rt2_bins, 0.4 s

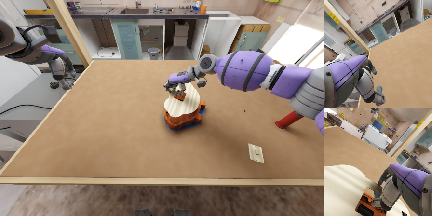R 609 -56 864, 5 13 -99, 39 91 13, 10, tips 17 28 107, 18 63 108, 6 44 68, -10 41 61. L 481 295 1031, 0 0 -100, -94 -34 0, 24, tips 16 -20 106, 17 -74 108, 7 -44 74, -10 -40 66. Base. Head 0 50. Camera 178 0 1257, 64 0 -77, 0 -100 0

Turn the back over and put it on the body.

0 130 122 108 128 129 126 255 128 128 128 128 128 128 128 128 128 128 128 128 128 128 128 128 128 128 193 128 128 128 128 128 128 128 128 128 128 128 128 128 128 128 128 128
